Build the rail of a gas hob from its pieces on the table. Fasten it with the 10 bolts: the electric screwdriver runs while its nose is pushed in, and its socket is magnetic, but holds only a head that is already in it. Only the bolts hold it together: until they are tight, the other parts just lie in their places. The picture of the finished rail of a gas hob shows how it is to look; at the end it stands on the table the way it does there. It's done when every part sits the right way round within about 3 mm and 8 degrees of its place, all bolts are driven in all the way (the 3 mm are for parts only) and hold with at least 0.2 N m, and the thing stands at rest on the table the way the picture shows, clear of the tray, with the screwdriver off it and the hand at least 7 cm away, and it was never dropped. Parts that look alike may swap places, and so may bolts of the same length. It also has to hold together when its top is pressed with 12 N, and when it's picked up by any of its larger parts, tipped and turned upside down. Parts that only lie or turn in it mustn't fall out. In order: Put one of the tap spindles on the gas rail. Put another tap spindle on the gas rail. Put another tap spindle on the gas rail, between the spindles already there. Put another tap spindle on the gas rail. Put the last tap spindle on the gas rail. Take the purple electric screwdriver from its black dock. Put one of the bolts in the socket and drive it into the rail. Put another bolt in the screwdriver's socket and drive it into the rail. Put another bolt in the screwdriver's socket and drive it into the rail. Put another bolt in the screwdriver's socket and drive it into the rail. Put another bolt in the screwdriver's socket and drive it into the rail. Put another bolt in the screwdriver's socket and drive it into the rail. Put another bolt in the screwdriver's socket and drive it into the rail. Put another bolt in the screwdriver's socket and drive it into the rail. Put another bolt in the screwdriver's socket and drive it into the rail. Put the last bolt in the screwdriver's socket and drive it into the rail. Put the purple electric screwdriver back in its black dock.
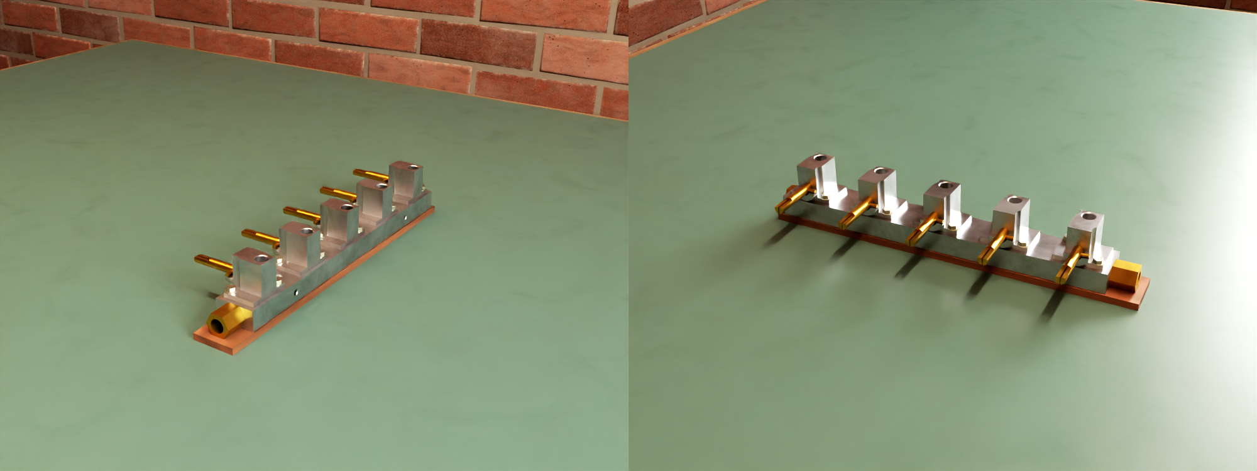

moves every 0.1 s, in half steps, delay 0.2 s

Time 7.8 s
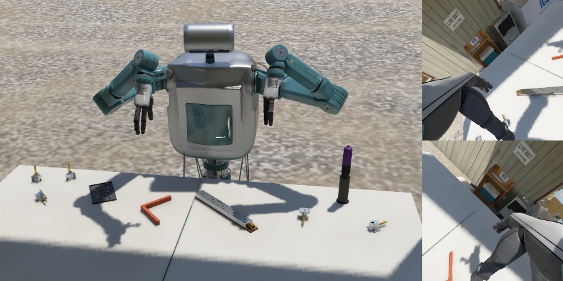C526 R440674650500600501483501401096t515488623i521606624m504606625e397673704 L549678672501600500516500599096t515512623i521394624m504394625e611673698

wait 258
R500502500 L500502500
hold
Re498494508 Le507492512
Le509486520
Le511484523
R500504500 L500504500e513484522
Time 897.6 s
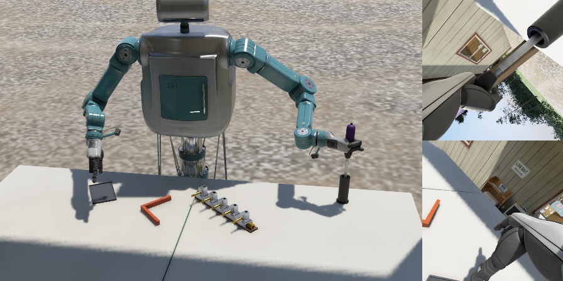C526 R387734667500598480502480402072t515487623i516606624m507543574e366701770 L639710677596499530471512595000t535436603i520463568m505463567e592683753

L500562500
L500556500
L497542499
L498524501
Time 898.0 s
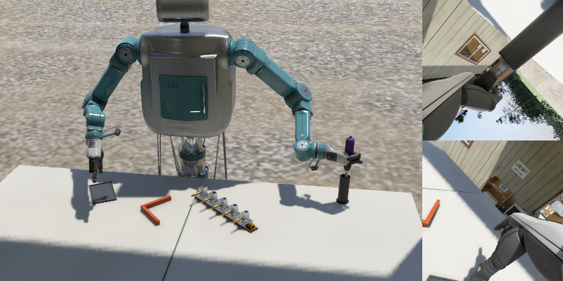C526 R387734667500598480502480402072t515487623i516606624m507543574e366701770 L639725677595499530471512595000t535436603i520463568m505463567e586691749

L498510501
hold
hold
hold
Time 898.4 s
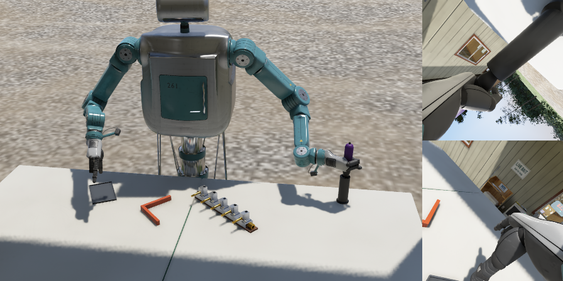C526 R387734667500598480502480402072t515487623i516606624m507543574e366701770 L639728677596499530471512595000t535436603i520463568m505463567e584693748

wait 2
L502502499
L502506499
L500508500
L498510501m500490489
L500498500
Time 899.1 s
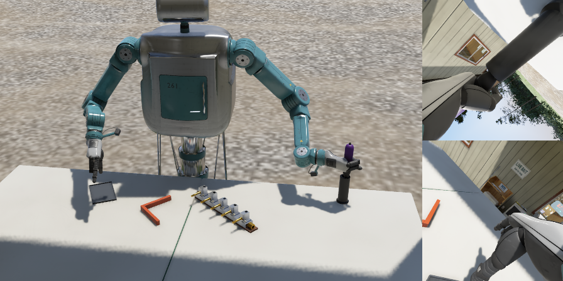C526 R387734667500598480502480402072t515487623i516606624m507543574e366701770 L639729677596499529471512595000t535436603i520463568m505463567e584693748

hold
L500498500
hold
hold
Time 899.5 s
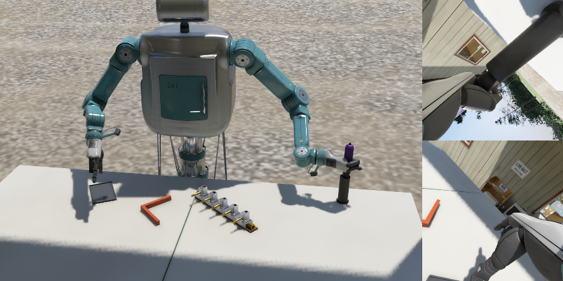C526 R387734666500598480502480402072t515487623i516606624m507543574e366701770 L639729677596499529471512595000t535436603i520463568m505463567e584693748

hold
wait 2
L499500498
L498504497
L501504497
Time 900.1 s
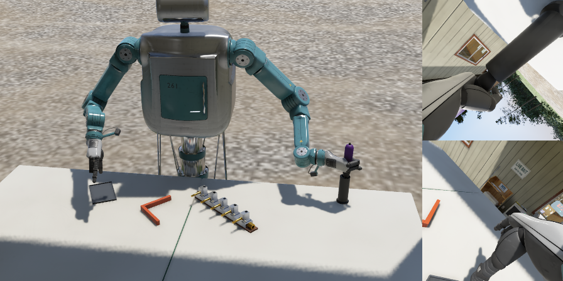C526 R387734667500598480502480402072t515487623i516606624m507543574e366701770 L639729677596499530471512595000t535436603i520463568m505463567e584693748

L502504499
L503504501m501490490
L504504502
L504502502
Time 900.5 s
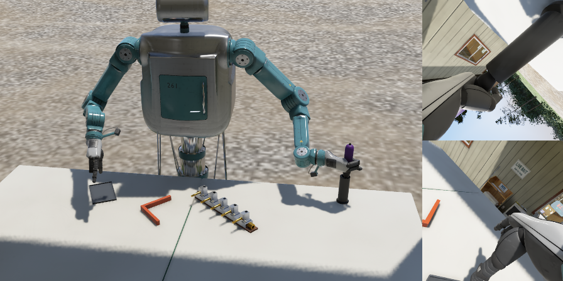C526 R387734667500598480502480402072t515487623i516606624m507543574e366701770 L639729677596499529471512595000t535436603i520463568m505463567e584693748

L503502505
L501500506
hold
L499500505
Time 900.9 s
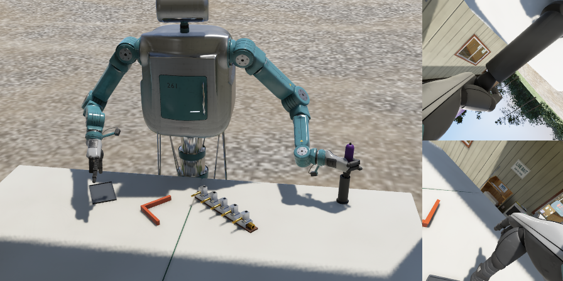C526 R387734667500598480501480402072t515487623i516606624m507543574e366701770 L639729677596500529471512595000t535436603i520463568m506463567e584693748

L497500506
L497500502m500490490
L497500499
L496500498
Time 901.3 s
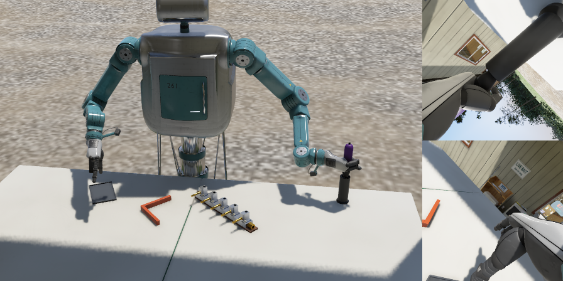C526 R387734666500598480502480402072t515487623i516606624m507543574e366701770 L639729678596500530471512595000t535436603i520463568m506463567e584693749

L495500496500500500500
L497502495
L501502495
L504502495
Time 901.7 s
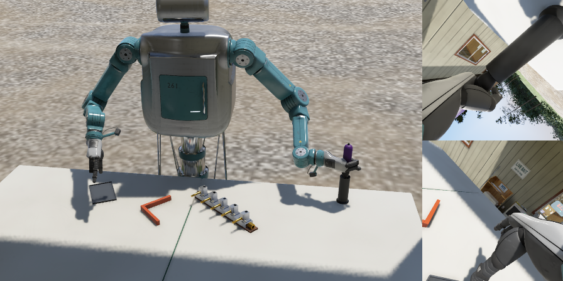C526 R387734667500598480502480402072t515487623i516606624m507543574e366701770 L638730677595499530471512595000t535436603i520463568m506463567e584693748

L504500495
L505502497
L506502499
L507500500
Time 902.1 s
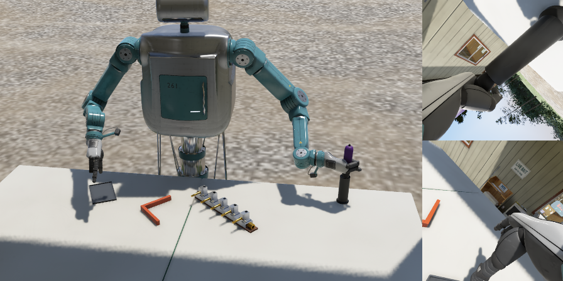C526 R387734667500598480502480402072t515487623i516606624m507543574e366701770 L639730677596499529471512595000t535436603i520463568m505463567e583694747

L508500502
L509500504
L509500507
L505500509
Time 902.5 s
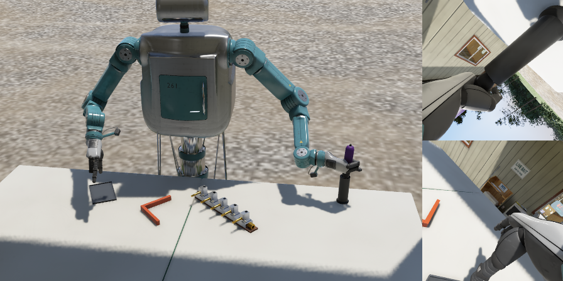C526 R387734667500598480501480402072t515487623i516606624m507543574e366701770 L639730677596500529471512595000t535436603i520463568m505463567e584693748

L503498510
L501500509
L500500507
L497502506
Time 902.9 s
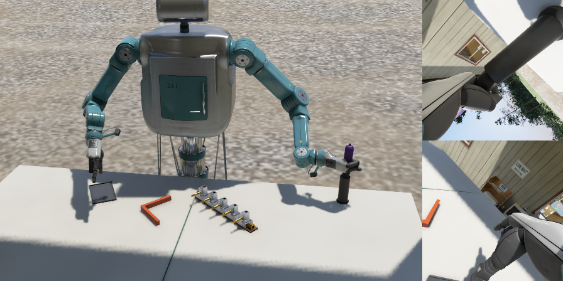C526 R387734666500598480501480402072t515487623i516606624m507543574e366701770 L639730677596500529471512595000t535436603i520463568m506463567e584693749

L496502505
L500502500
L505502497
Lm500490490
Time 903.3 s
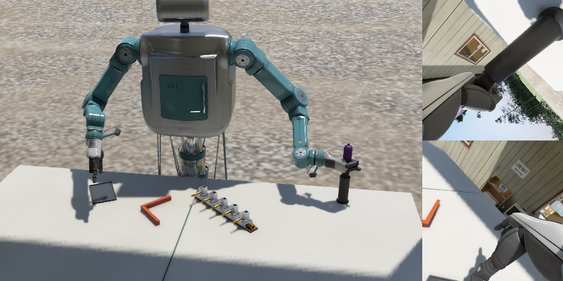C526 R387734666500598480502480402072t515487623i516606624m507543574e366701770 L638730678595499530470513595000t535436603i520463568m506463567e583694748

hold
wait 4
L503500501i500497497m500499498
Lt499502503i500499504m500499501
Lt499519515i501498528m500499514
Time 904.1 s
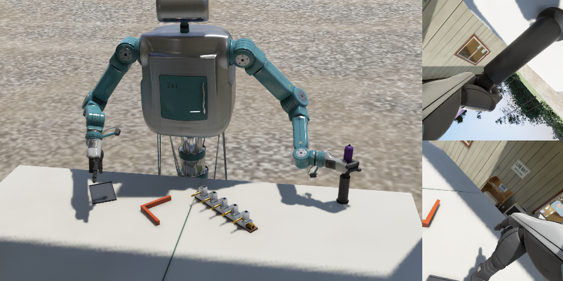C526 R387734667500598480502480402072t515487623i516606624m507543574e366701770 L639731677596499530471512595000t535436603i520463568m505463567e583694748

Lt492544523i502475552m499477545
Lt484562517i502443551m499448553
Lt485549507i501439527m499439539
Lt488533497i500459503m500459513
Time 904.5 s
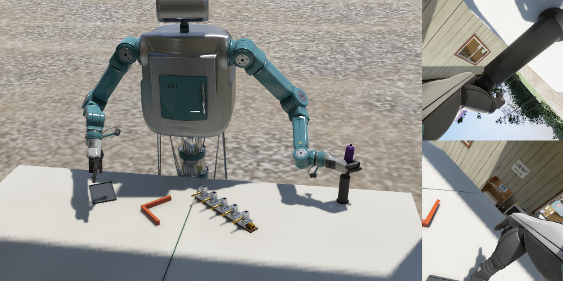C526 R387734667500598480501480402072t515487623i516606624m507543574e366701770 L639731677596499530471512595000t535456619i520462599m505462587e583694748

Lt493517496i499483497m500476501
Li500491497m500487498
Lm500492499
Li500497499
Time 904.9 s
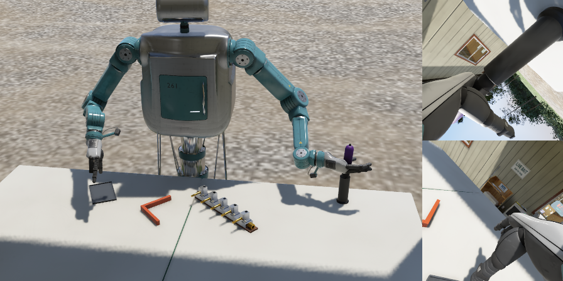C526 R387734667500598480502480402072t515487623i516606624m507543574e366701770 L639731677596499530471512595092t517508624i521399626m504402626e583694748

L498500501m500499500
L486502496
L467502491
L444502484
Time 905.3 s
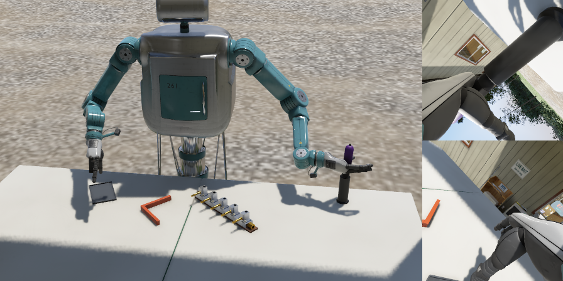C526 R387734667500598480502480402072t515487623i516606624m507543574e366701770 L638731677595499530471512595096t516512623i521396625m504394625e583694748

L428500480
L423500476
L433500477
L451500484
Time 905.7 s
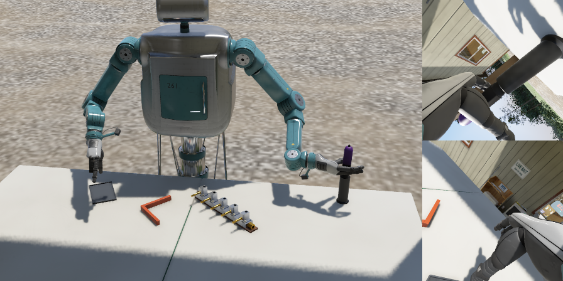C526 R387734667500598480502480402072t515487623i516606624m507543574e366701770 L625731673595499530471512595096t516512623i521394624m504394625e577699746

L469500490
L486502496
hold
hold
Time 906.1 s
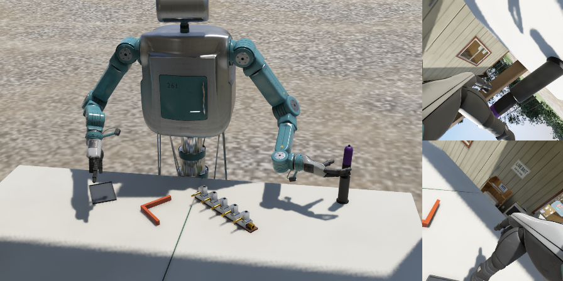C526 R387734667500598480502480402072t515487623i516606624m507543574e366701770 L616731670595499530471512595096t516512623i521394624m504394625e574702744

hold
hold
hold
hold
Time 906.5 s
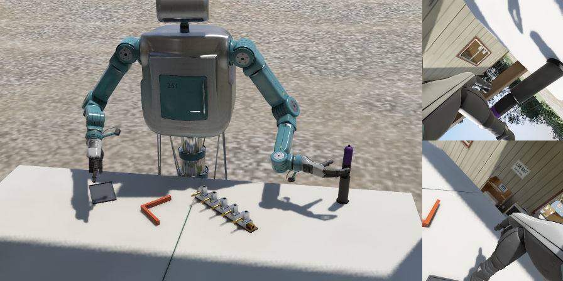C526 R387734667500598480502480402072t515487623i516606624m507543574e366701770 L616731670595499530471512595096t516512623i521394624m504394625e574702744

hold
hold
hold
hold
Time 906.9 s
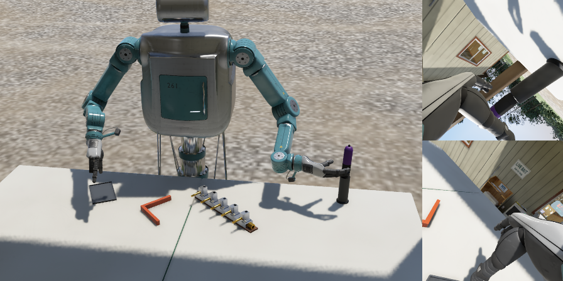C526 R387734667500598480502480402072t515487623i516606624m507543574e366701770 L616731670595499530471512595096t516512623i521394624m504394625e574702744

done
